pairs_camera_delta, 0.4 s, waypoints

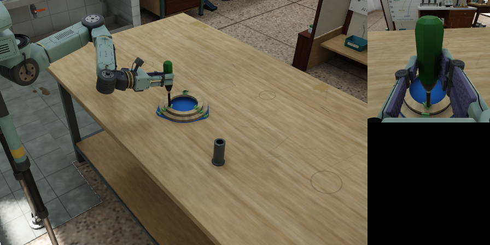R -68 -180 1433, 86 -14 50, 49 54 -69, 33. Base. Camera 927, 0 -78 -62

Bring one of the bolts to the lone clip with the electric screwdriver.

position x=-1 y=-2 z=+2 rotation rx=+0.1 ry=+0.1 rz=-0.1 grip=-14 | base forward=+0 left=+0 turn_left=+0.0
